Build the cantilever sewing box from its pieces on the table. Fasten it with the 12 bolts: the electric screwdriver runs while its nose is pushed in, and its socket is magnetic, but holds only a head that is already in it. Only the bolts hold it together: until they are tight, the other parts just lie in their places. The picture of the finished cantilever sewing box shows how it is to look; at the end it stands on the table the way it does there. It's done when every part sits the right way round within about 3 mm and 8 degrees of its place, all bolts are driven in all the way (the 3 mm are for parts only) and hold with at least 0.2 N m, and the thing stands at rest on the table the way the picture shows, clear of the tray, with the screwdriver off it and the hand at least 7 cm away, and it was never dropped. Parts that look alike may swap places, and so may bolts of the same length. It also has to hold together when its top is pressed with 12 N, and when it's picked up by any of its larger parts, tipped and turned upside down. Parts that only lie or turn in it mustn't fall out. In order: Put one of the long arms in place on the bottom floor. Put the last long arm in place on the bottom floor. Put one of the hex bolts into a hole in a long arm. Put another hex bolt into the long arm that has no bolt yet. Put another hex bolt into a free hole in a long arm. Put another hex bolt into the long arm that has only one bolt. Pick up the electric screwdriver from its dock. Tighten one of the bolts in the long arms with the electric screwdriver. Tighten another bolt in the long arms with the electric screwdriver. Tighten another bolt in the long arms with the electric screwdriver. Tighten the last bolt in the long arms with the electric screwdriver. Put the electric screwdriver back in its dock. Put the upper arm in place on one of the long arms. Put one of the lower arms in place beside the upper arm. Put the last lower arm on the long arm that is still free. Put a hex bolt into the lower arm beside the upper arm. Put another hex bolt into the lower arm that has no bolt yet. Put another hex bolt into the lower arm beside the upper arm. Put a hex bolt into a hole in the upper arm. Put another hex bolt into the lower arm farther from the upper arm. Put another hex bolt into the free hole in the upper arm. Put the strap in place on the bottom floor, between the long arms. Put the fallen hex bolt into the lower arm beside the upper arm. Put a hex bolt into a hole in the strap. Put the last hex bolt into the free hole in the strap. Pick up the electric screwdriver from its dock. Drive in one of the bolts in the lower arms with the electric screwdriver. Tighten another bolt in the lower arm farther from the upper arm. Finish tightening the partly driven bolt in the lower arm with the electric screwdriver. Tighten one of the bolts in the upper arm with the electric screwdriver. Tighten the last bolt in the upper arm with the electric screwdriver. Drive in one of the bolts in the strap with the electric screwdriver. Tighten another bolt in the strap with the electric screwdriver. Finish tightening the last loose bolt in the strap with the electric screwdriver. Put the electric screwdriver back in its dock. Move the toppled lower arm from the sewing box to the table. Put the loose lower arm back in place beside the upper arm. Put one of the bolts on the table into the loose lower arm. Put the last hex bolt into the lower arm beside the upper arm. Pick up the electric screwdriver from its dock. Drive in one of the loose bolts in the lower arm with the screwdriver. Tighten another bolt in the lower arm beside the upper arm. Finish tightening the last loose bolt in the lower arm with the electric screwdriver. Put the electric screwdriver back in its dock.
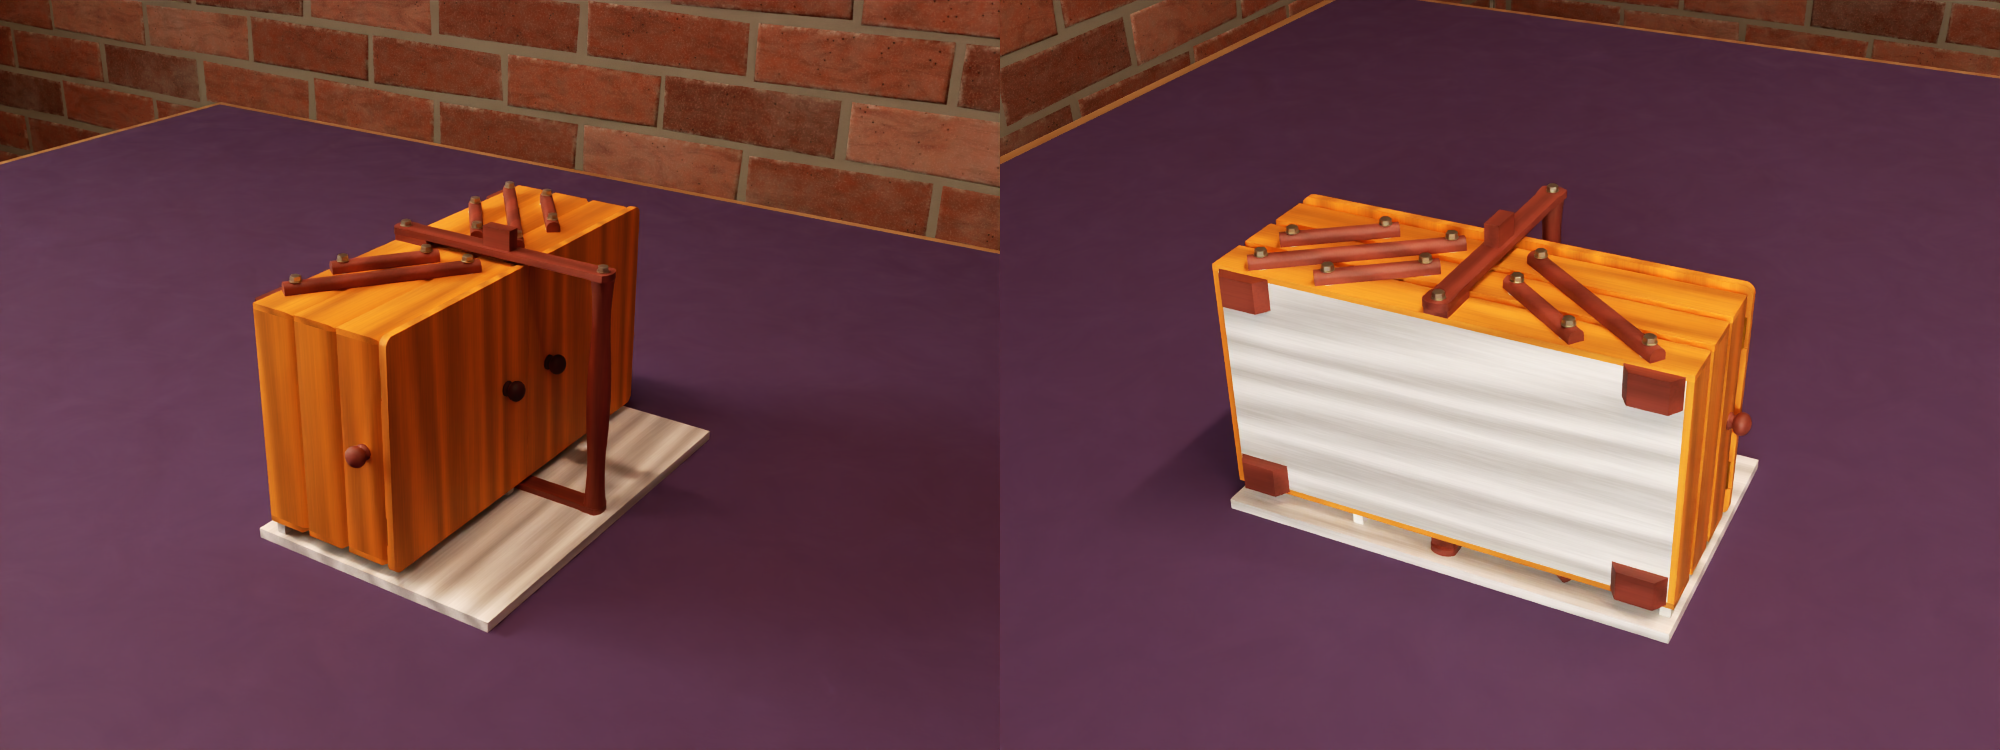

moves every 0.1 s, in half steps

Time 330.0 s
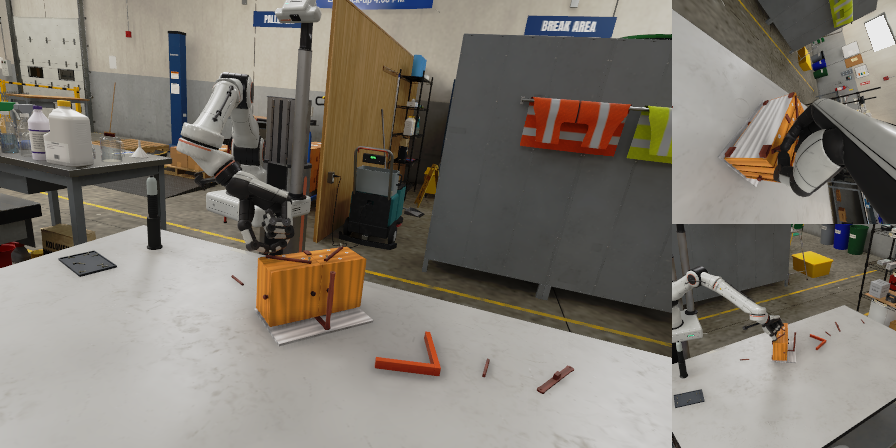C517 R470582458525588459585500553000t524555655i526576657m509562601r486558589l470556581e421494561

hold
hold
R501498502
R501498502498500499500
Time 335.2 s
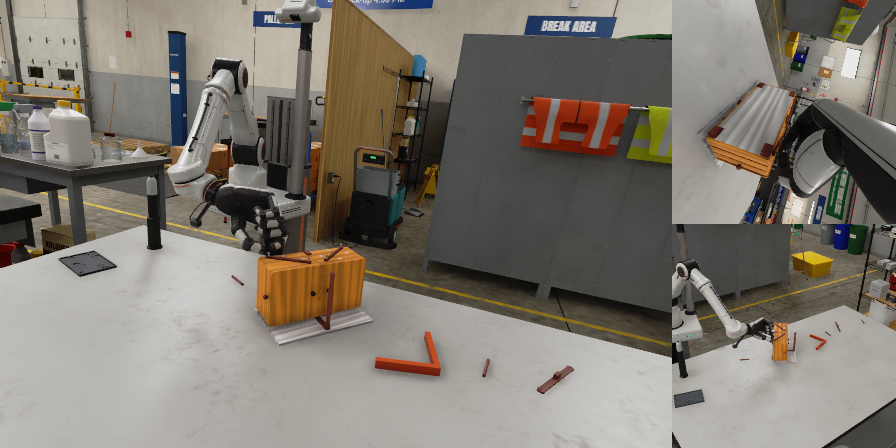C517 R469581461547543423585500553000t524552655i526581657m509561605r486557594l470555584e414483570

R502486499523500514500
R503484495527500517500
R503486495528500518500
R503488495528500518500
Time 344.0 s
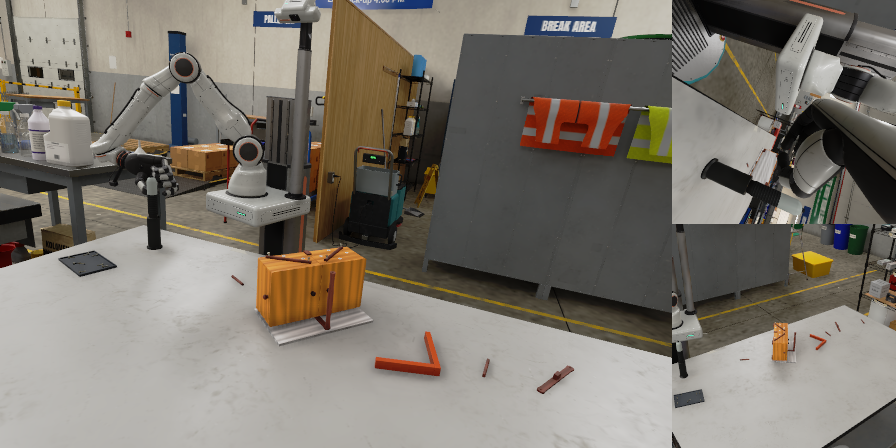C517 R355585575554538425581502559000t524552655i526581657m509561605r486557594l470555584e362478619

R524496512501498496500
hold
hold
hold
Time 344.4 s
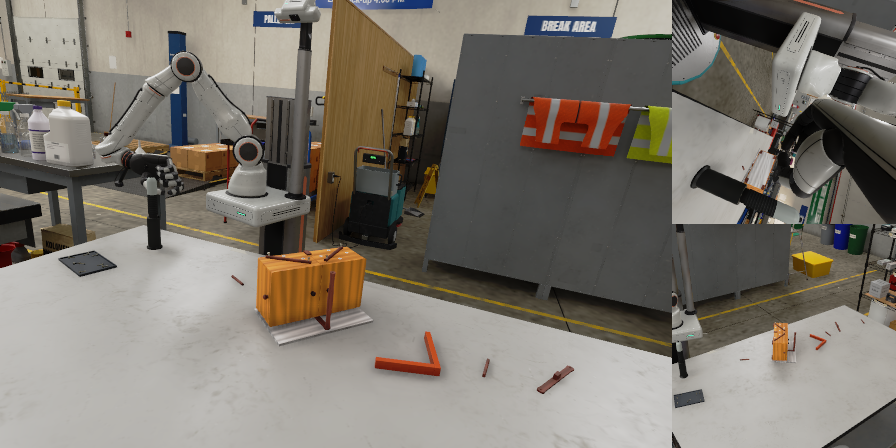C517 R359584577555536425580501559000t524552655i526581657m509561605r486557594l470555584e363477619

hold
hold
Rt504502501i500501500
Rt524511503i500505499m499503509r500501504l500500501
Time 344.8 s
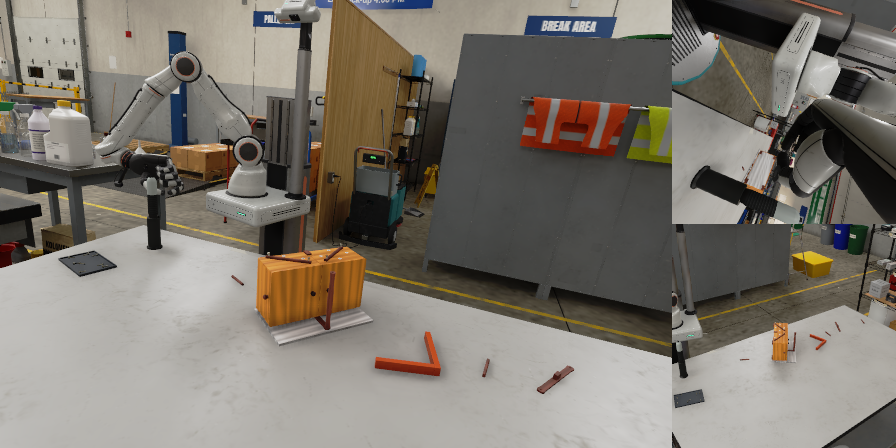C517 R359584577556536425580500560000t526553656i526581657m509562606r486557594l470555584e362477619

R502498501t552530496i501519497m498511523r499505518l499501508
Rt561551479i505530497m497536542r497523540l493511522
Rt545564461i505522495m499550540r496542547l488528538
Rt517554461i504509495m500542526r497541534l490538534
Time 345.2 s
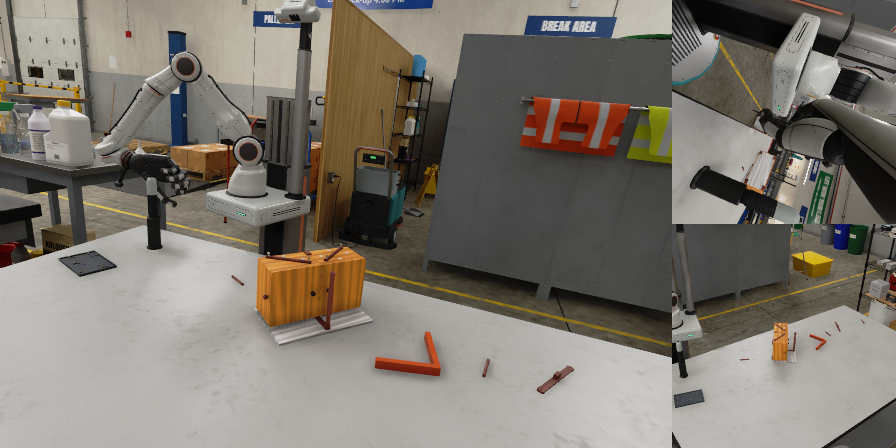C517 R359584577556536425580500560000t597612630i530609652m506603653r482587641l465573616e363477619

Rt501533473i503506496l491531521
Rt496514489i502505498m500510503r499515505l492515506
Rt497506497m500505501r500510502l496505502
Rl498502501
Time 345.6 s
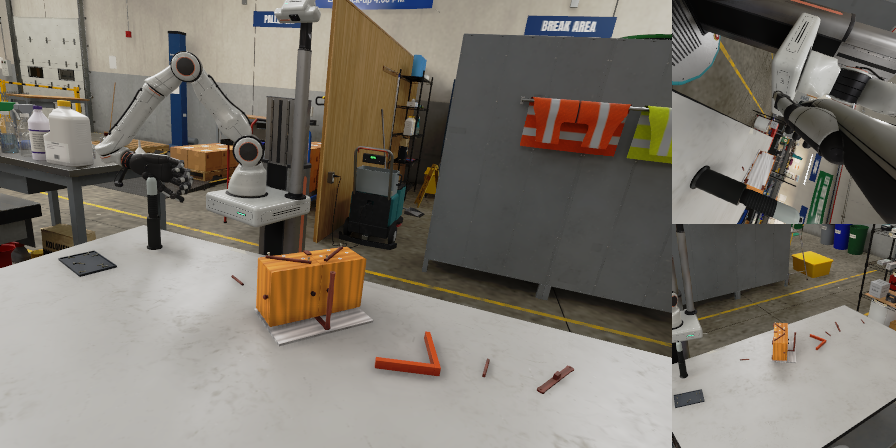C517 R359584577556536425580500560000t593636612i533614649m507619658r481610650l454596629e363477619

Rt498501501
hold
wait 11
R502498499
R512498487
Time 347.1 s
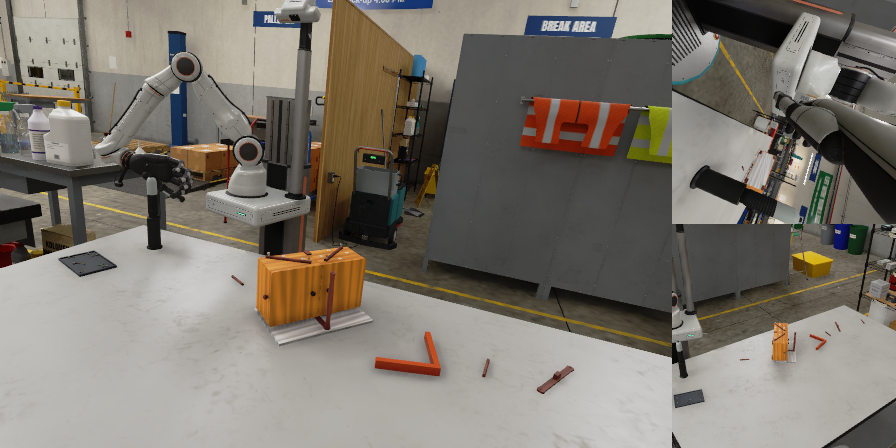C517 R359584576556536425580500560000t591636613i533614649m507619658r482611650l455597630e363477619

R521500474
R530500462
R532500457
R528500447
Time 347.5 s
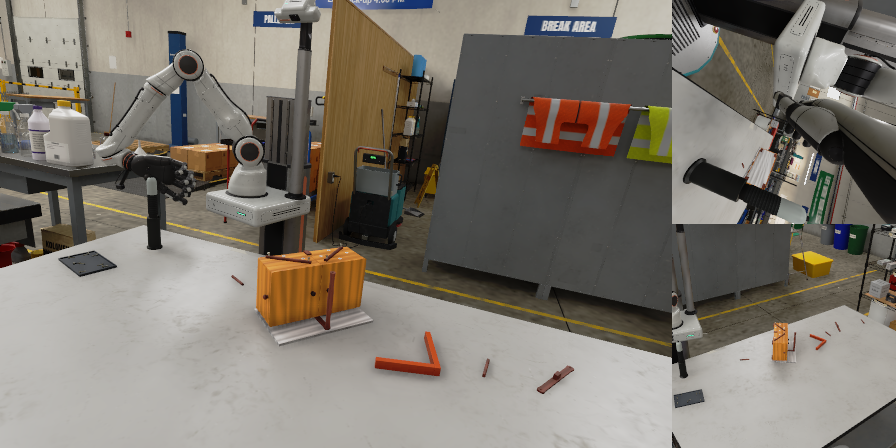C517 R366584567556536425580500560000t591636613i533614649m507619658r482611650l455597630e365476615

R521498441
R514498438
R510500437
R506500436498500499500
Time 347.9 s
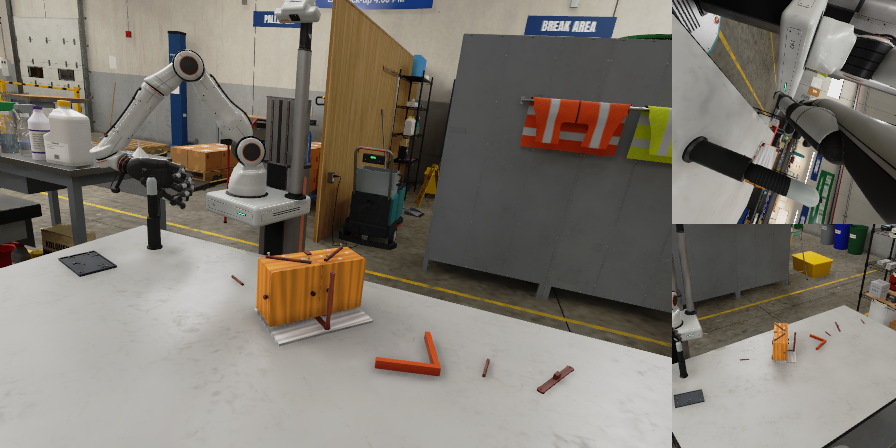C517 R368584553556537426580500560000t591636613i533614649m507619658r482611650l455597630e367477609

R503500433
R503498433
R504498437
R499498446
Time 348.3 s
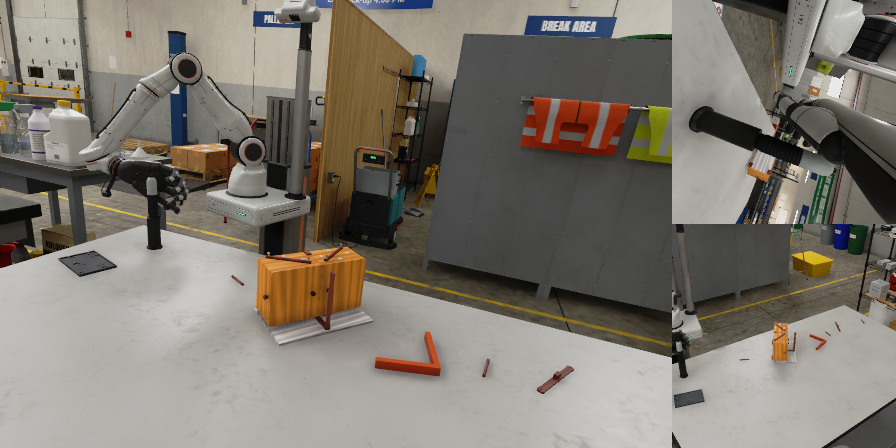C517 R369584539556536426580500560000t591636613i533614649m507619658r482611650l455597630e367479602

R495496455
R494498467
R494498474
R493498480
